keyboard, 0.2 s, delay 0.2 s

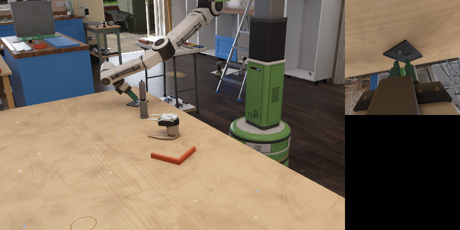R -241 599 1871, 54 79 31, -48 -2 88, 18. Base. Camera 645, -1 36 93, 100 4 0

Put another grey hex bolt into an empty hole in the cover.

-
